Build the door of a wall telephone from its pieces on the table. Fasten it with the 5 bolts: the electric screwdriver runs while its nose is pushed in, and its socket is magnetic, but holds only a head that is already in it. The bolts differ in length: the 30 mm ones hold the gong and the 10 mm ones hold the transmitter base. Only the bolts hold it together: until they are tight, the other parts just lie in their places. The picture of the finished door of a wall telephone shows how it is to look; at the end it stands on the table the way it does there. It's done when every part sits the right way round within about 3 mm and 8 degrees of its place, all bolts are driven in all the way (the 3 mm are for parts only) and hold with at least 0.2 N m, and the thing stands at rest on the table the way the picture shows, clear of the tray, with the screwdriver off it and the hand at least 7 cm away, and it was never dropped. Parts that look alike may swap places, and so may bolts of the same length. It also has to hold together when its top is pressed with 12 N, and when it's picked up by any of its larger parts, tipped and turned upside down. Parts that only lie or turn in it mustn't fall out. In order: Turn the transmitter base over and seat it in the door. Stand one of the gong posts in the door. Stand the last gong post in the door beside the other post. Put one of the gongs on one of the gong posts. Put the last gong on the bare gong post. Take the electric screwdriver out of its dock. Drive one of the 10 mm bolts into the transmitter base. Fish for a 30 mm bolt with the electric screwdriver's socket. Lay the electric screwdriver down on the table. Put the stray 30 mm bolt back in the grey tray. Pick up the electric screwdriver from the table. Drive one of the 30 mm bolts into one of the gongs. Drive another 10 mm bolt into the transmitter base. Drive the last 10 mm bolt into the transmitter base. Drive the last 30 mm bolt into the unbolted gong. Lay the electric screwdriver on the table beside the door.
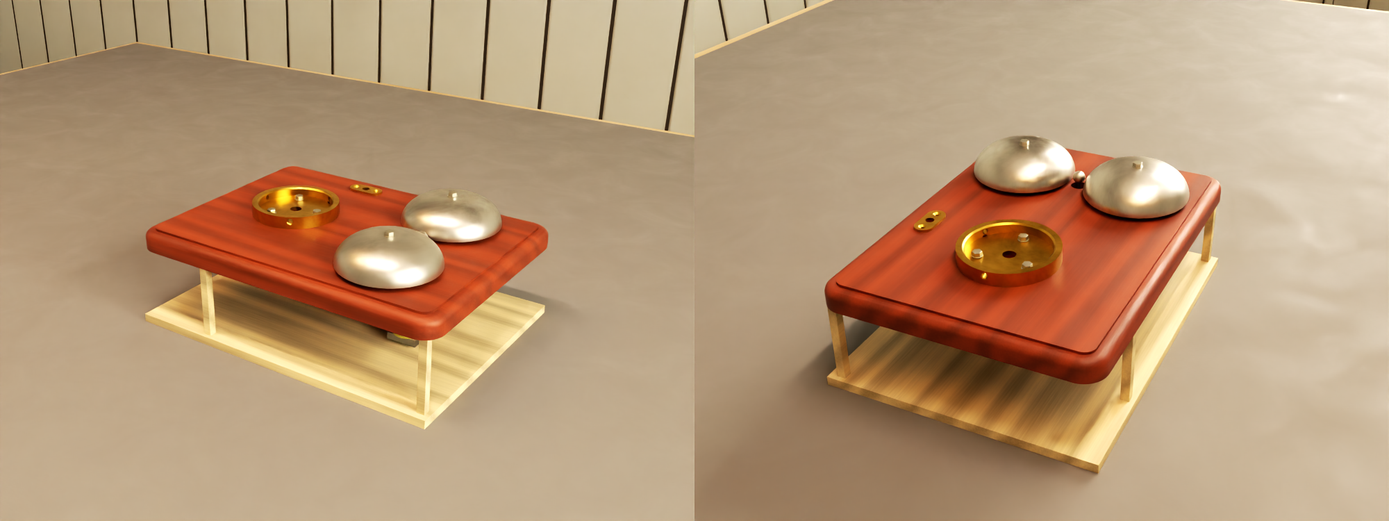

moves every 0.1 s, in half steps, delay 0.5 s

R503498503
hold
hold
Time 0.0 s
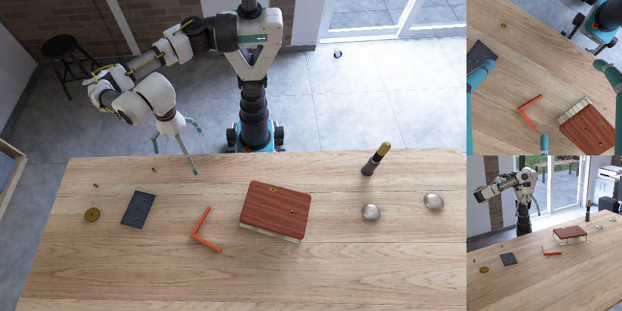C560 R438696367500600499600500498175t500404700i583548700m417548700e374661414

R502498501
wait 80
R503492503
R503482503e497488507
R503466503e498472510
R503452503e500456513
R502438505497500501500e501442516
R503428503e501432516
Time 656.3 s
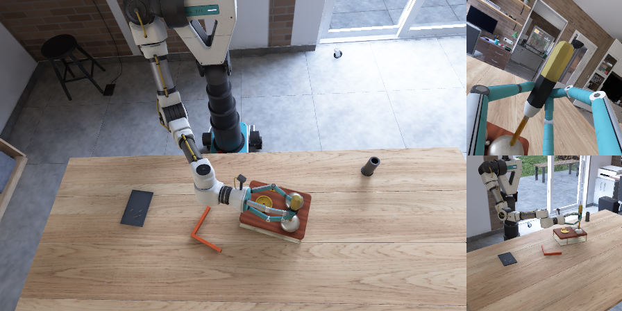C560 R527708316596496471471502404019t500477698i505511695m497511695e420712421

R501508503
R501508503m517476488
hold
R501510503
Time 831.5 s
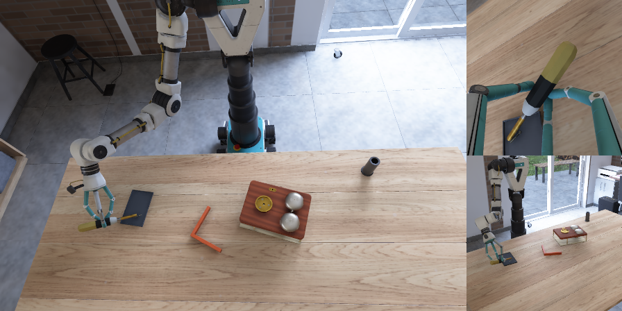C560 R351747323503573432450560563018t500475698i503510695m496510695e411712439

hold
Rm520477487
hold
Rm519477487
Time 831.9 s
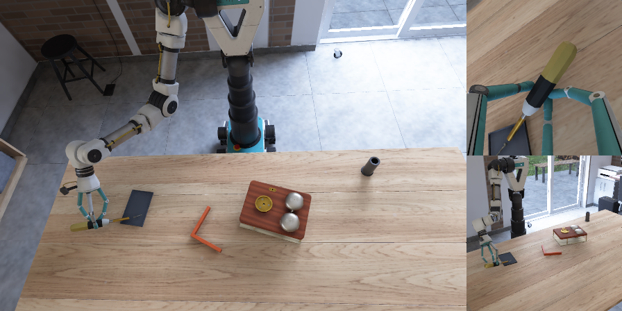C560 R343749322498574433455560567018t500475698i503510695m496510695e408710437

hold
hold
hold
hold
Ri483476488
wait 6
Ri484476488
hold
hold
Rm518477488
hold
hold
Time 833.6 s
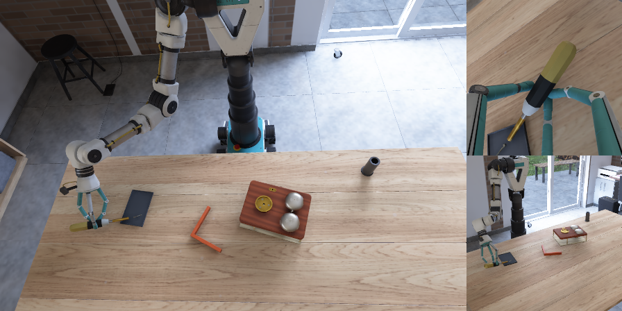C560 R343749322498574433455560567018t500475698i504510695m496510695e408710437

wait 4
Ri484475488
hold
hold
Rt500533488m517477488
R505496502
R510496502
R514498502
R518500504499498502500i485476488
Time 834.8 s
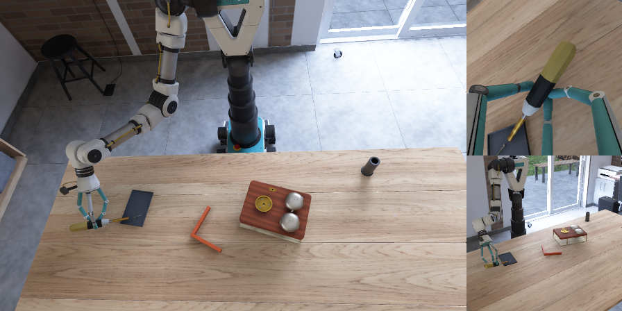C560 R343749322498574433455560567018t500475698i504510695m496510695e408710437

R518500504
R516500503
hold
Ri485476489
hold
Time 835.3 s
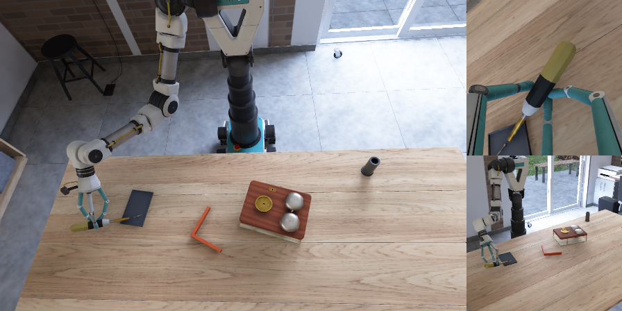C560 R344750322498574433456560567018t500475698i504510695m496510695e409711437

hold
hold
Rm516477488
hold
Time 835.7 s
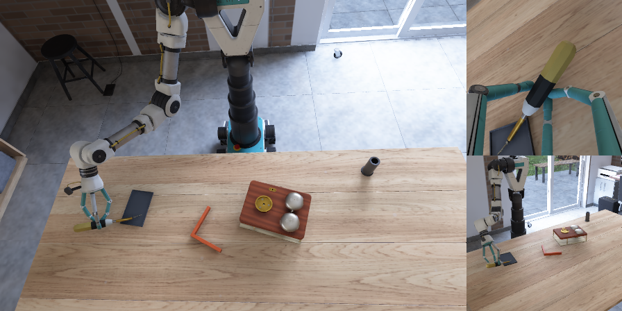C560 R346750322498574432455560566018t500475698i504510695m496510695e411712438

hold
Ri486475489
hold
hold
Rm516477489
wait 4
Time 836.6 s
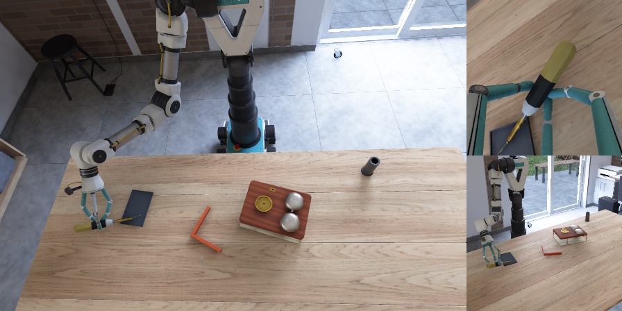C560 R347751322498574432455560566018t500475698i504509695m496509695e411712438

hold
Rm515476489
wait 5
Ri487475489
hold
hold
Rt500534488
hold
Ri487475490
hold
hold
hold
R503494503m514476490
R505496504
R508496506502500501500
R510496507
R512496508
R512496508
R513494506
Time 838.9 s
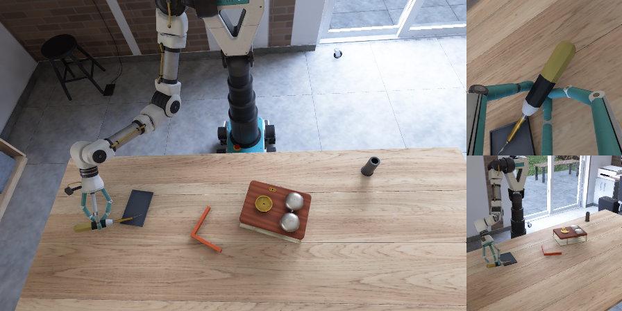C560 R347751322498574432455559566018t500475698i504509695m496509695e411712438

R514494502498498499500
R515494500
R514496498500494500500
R513494495500492500500i488475490
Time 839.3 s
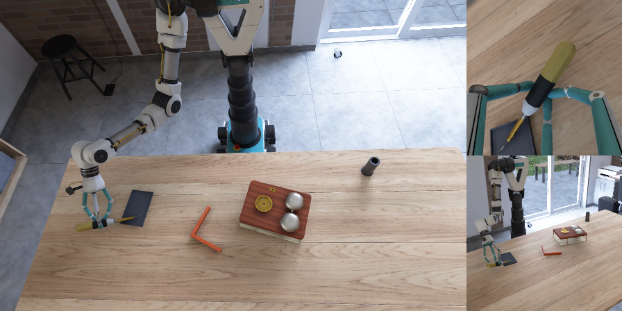C560 R348751323498574433454559567018t500475698i504509695m496509695e411712438

R511494494500490500500
R512494492500490500500e479494497
R510494492500488500500
R511494490500488500500
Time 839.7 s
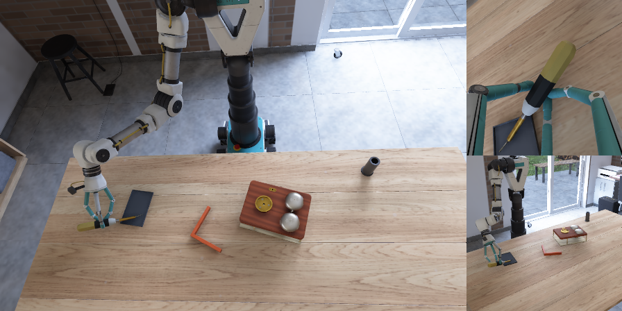C560 R350751323498574433454559566018t500475698i504509695m496509695e413713439

R509494491498488499500m513476490
R509494489497486501500
R509494491497486501500
R511494490500486500500
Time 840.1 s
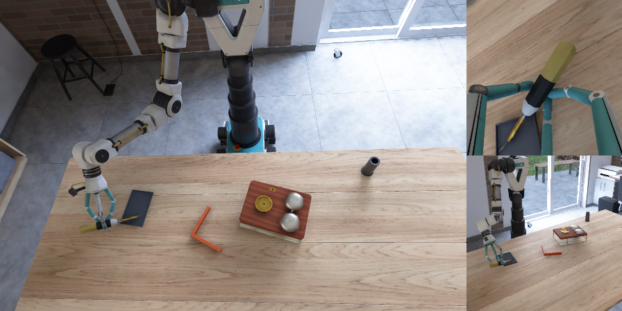C560 R352751322502574433451559564018t500475698i504509695m496509695e411712439

R510496492500486500500
R509496491500486500500
R509494491500486500500
R509494491500486500500
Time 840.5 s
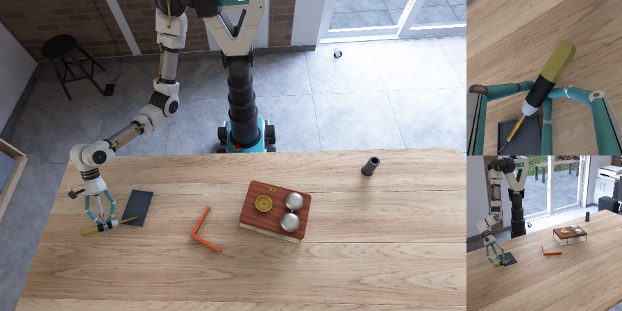C560 R353751320506574433447559561018t500475698i504509695m496509695e408711438

R509494489500486500500
R510496492500486500500
R510494492500486500500
R512494492498484499500
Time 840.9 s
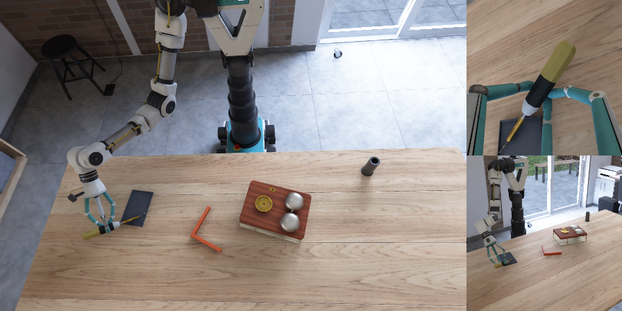C560 R355751318512574434442559556018t500475698i504509695m496509695e406709436

R510494492497484501500i489475490
R510494492499486502500
R510494492500486500500
R512492492500486500500
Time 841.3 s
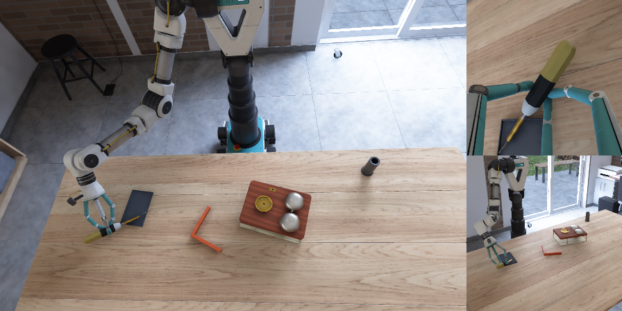C560 R356751316517574435438559552018t500475698i504509695m496509695e403707434

R514494493500486500500
R513494495500486500500m512476490
R511494494500486500500
R509494495500488500500
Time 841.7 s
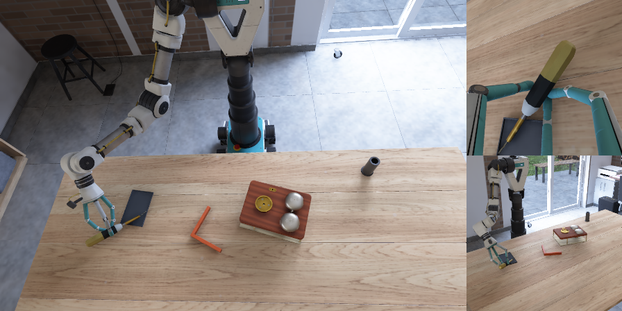C560 R358751315522574437434559546018t500475698i504509695m496509695e401705432

hold
hold
hold
hold
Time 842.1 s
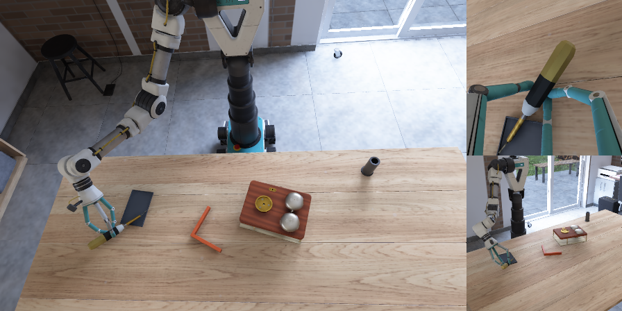C560 R360751314527574439431559541018t500475698i504509695m496509695e399702430

hold
hold
hold
hold
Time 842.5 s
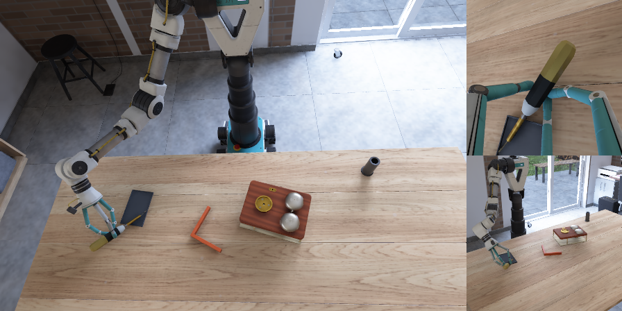C560 R361751313531574441428559537018t500475698i504509695m496509695e397700428

hold
hold
hold
hold
hold
Ri490475491
hold
Rm511476491
hold
hold
hold
Rt500535487
hold
Ri490474491
hold
hold
Rm511475491
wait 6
R505494502498498499500
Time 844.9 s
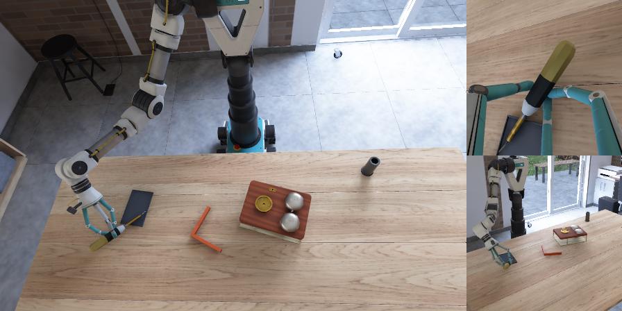C560 R361751313531574441428559537018t500474698i504509695m496509695e397700428

R512496499498492499500
R517496497498484499500
R521496497500480500500i491474491
R522496499500478500500
R523494502500478500500m510475491
R524494505501480498500
R523496508501482498500
R517496510501486498500
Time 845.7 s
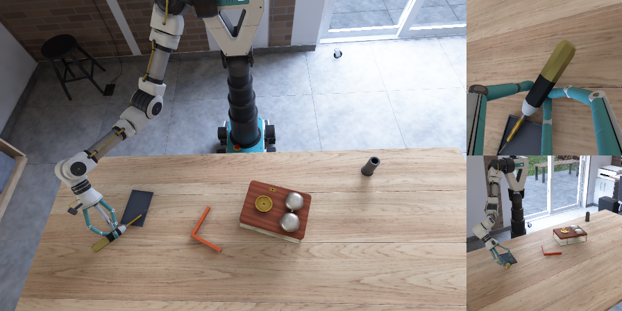C560 R363751312534574442427560533018t500474698i504509695m496509695e397699427

R513496515501490498500
R511496518503494499500
R511496520503496499500
R508496521
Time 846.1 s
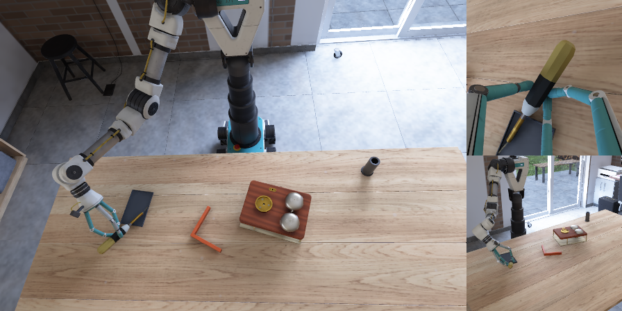C560 R367752312541574447424560524017t500474698i504509695m496509695e395695424

R508496521501498498500
R506496520501498498500
R508496521
R508496521503496499500
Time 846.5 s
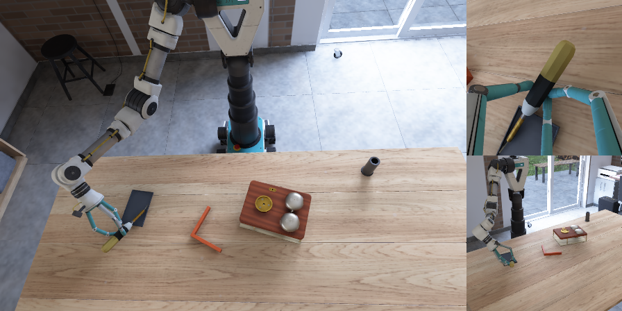C560 R369752314544574450423560521017t500474698i504509695m496509695e394694424

R510498522
R510496518503494499500
R512498517503492499500
R516498514503492499500
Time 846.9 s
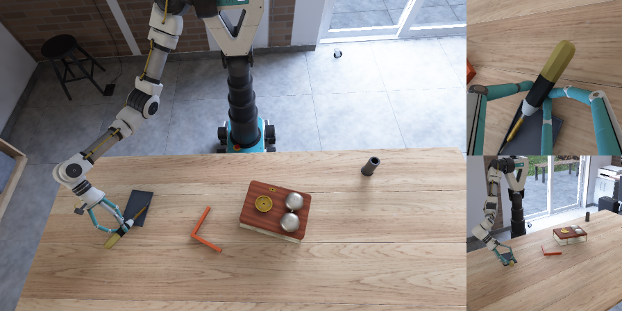C560 R370752317546574451423561520017t500474698i504509695m496509695e394696426

R517498512501490498500
R516496509501492498500m509475491
R514496508501492498500
R510494507500494500500
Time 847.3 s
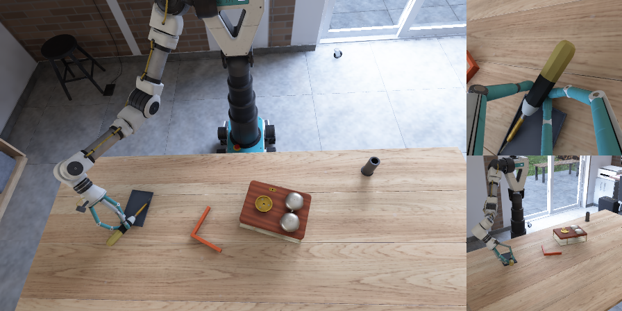C560 R371752320547575453423561519017t500474698i504509695m496509695e394698428

hold
hold
hold
hold
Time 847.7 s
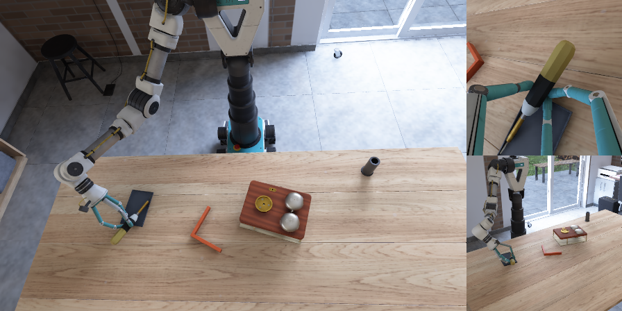C560 R374753322550575456423561516017t500474698i504509695m496509695e394697427

hold
hold
hold
hold
hold
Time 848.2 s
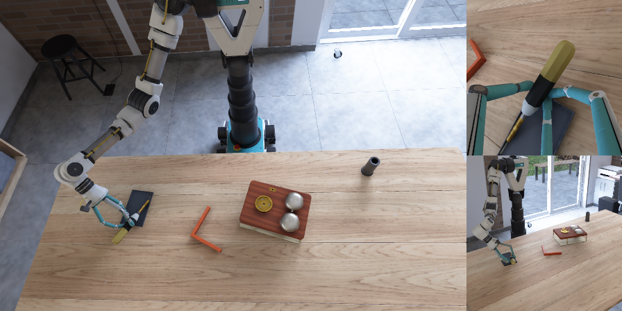C560 R374753322551575458422561514017t500474698i504509695m496509695e394697427

hold
hold
Ri492474491
hold
hold
hold
hold
Rm508475491
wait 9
Rm508475492
hold
hold
hold
hold
hold
hold
hold
R503494503503500503500i492474492
R506492505504502511500
R508492506506504516500
R510492507507506519500
R510492507509506519500
R508490506509506519500
R507490503509506519500
R506490505509506519500
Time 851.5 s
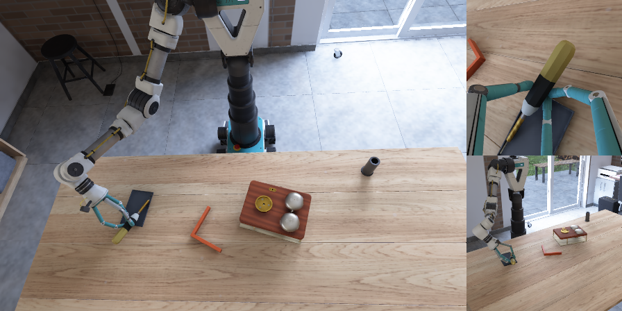C560 R374753323549576458421560515017t500474698i504509695m496509695e394697427

R506490505509506519500
R506492505507506519500
R507490503507506519500
R509492504507506519500
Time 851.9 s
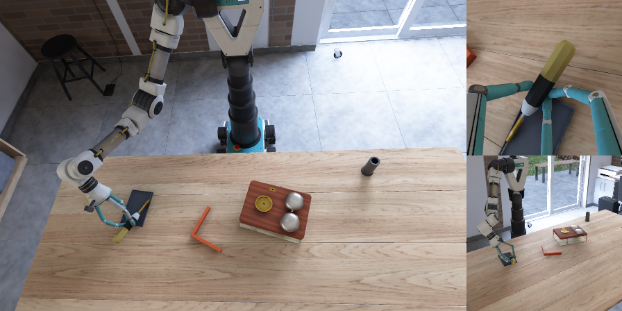C560 R375753323540583460416550521017t500474698i504508695m495508695e397700429

R507490503509506519500m507475492
R508492502509506519500t500534488i479482487m521482487
R508492502509506519500
R508492502509504519500
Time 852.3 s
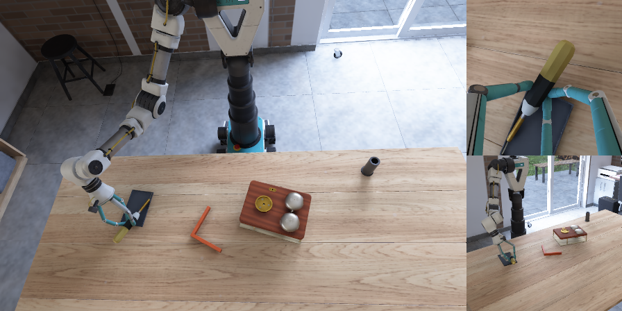C560 R375753324529588463412539526017t500474698i504508695m496508695e399702430

R507492503509504519500
R507492503509504519500
R505492502506504516500
hold
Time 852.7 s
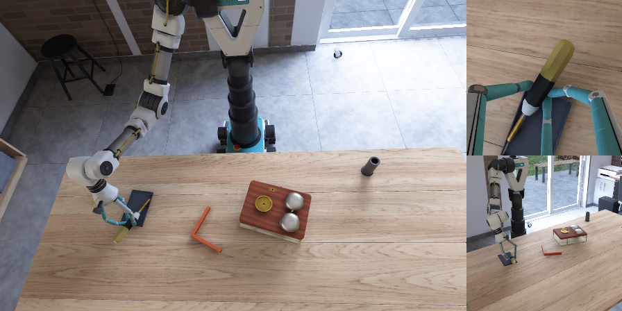C560 R375752324518593467409529531017t500474698i504509695m496509695e401703430

hold
hold
hold
hold
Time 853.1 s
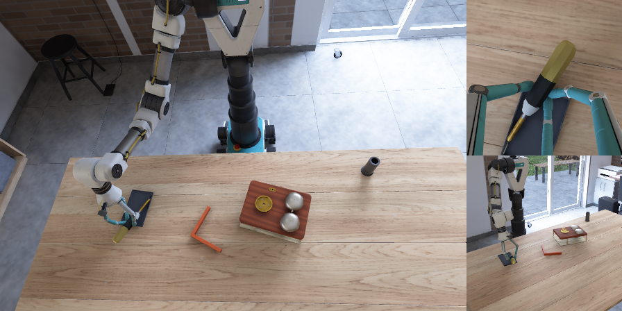C560 R375752324507596471408517534018t500475698i504510695m496510695e403703429

hold
hold
Re539500478
hold
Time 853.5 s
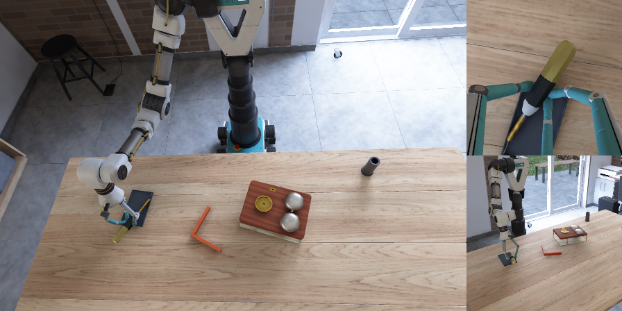C560 R375752324503596473407513535018t500475698i504510695m496510695e404703428

R505496502
hold
hold
hold
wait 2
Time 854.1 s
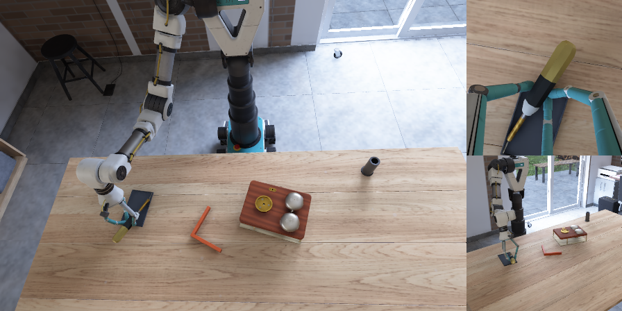C560 R375752324503596472407513535018t500475698i504510695m496510695e408704426

hold
hold
hold
hold
hold
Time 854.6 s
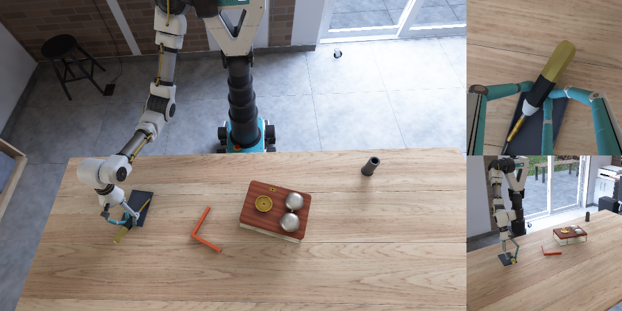C560 R375752324503596473407513535018t500475698i504510695m496510695e409704426

hold
hold
hold
hold
Rm521481487
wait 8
R503494503502502505500
R505494502504504511500
R508492502506504516500
R508492502507506519500
R508492502509506519500
R508492502509506519500
R508492502508506521500
R508494502508506521500
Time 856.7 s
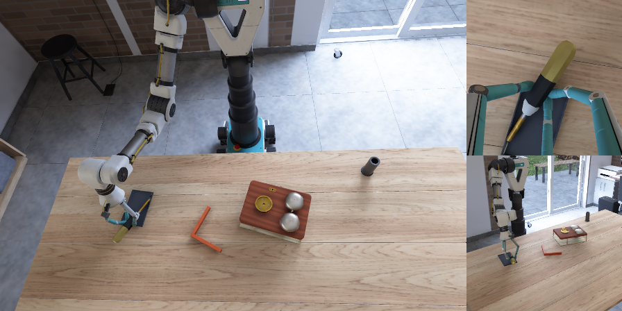C560 R375752324501596473407511536018t500475698i504510695m496510695e409704426

R508494502508506521500
R508494502509506519500
R508494502509506519500
R508494502509506519500
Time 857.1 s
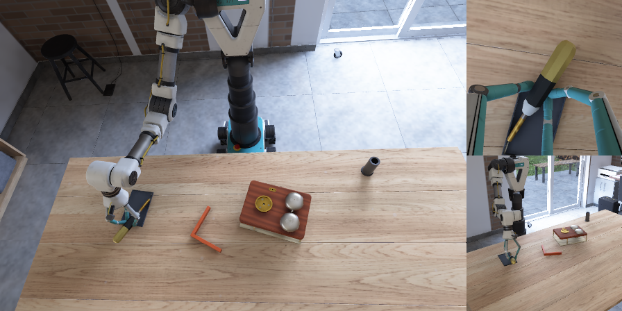C560 R375752324490597478408499540018t500475698i504510695m497510695e411703424

R508494502508506521500
R508494502508506521500
R508494502508506521500
R508494502509506519500
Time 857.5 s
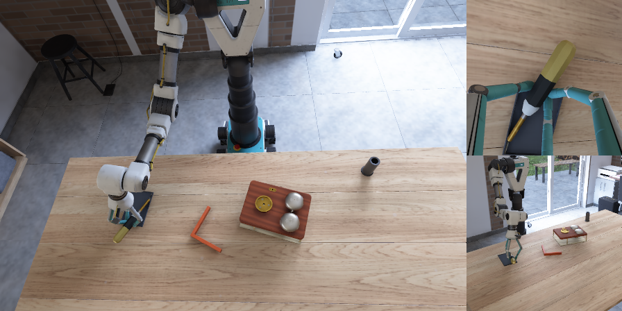C560 R375751324478596483410487542018t500475698i504510695m497510695e413703423

R508494502509506519500
R508496502509506519500
R506496501508504517500
hold
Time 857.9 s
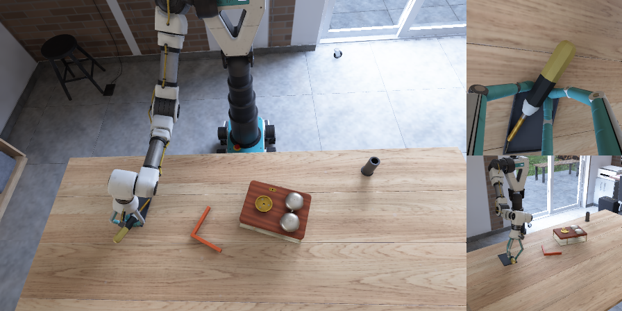C560 R375751324467594489414475545018t500475698i504510695m497510695e416702420

hold
R503494503499500502500
R503494503499500502500
R503496503
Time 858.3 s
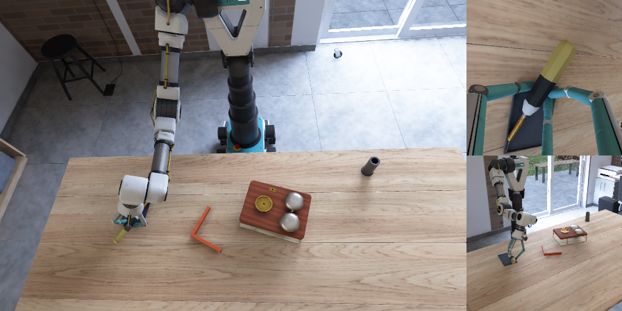C560 R375751324456590495419463546018t500475698i504510695m497510695e418700418

hold
hold
hold
hold
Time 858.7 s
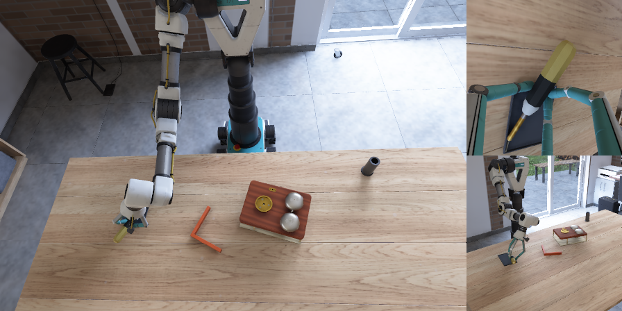C560 R375751324452588497421459546018t500475698i504510695m496510695e419699416

hold
R503494503i480480487
hold
hold
hold
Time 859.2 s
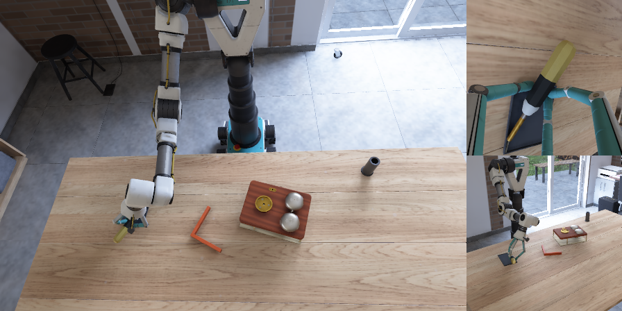C560 R375751324452588497422458546018t500475698i504510695m497510695e419699417

hold
hold
hold
hold
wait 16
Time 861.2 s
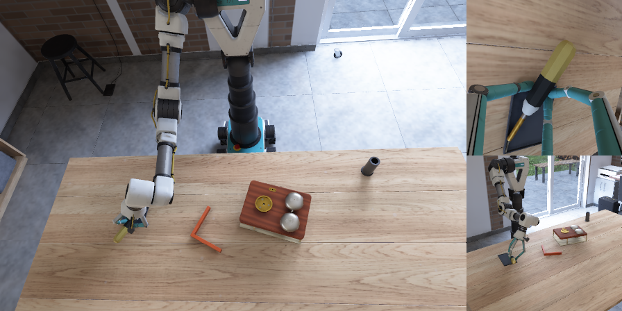C560 R375751324452588497422458546018t500475698i504510695m497509695e419699417

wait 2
R503496503499498497500
R504496502498494490500
R504496502496490485500
R504496502496486480500
R504496502497486479500
R503496503497486479500i479481487
R503498503497486479500
R504498502497486479500
R503498503496486480500
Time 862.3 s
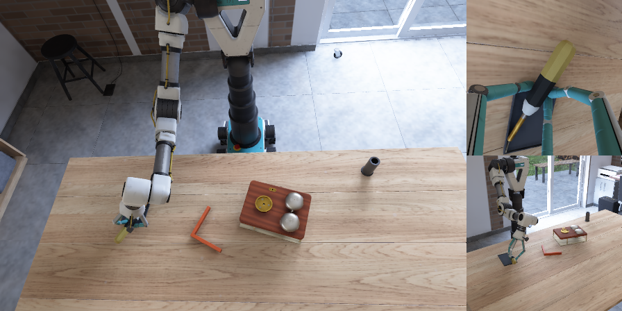C560 R376751324457590494418463544018t500475698i504510695m497510695e418700417

R503496503496488480500
R499496506496492480500
R498496505494494480500
R496496505494494480500
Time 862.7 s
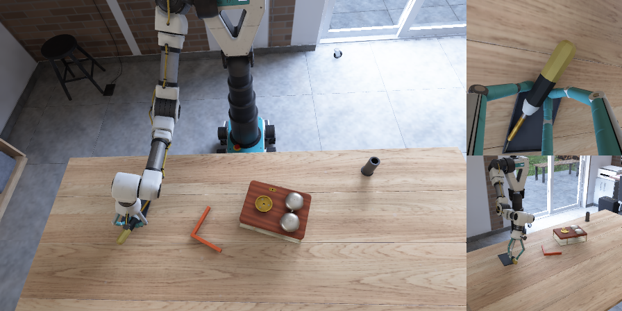C560 R377752323468594490411474538018t500475698i504510695m497510695e416701419

R496496505494494480500
R498496505494496484500
R499496506496498489500
hold
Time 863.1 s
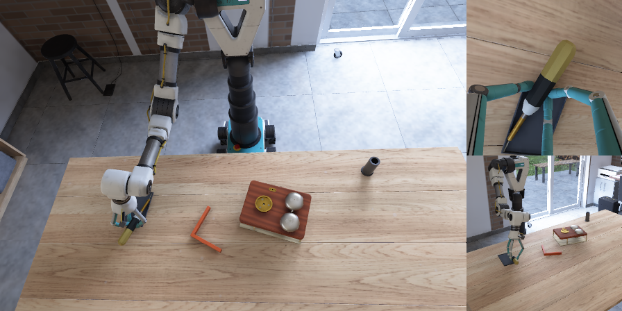C560 R377752323479597486407485533018t500475698i504510695m497510695e414701420

hold
hold
Rt500533489
hold
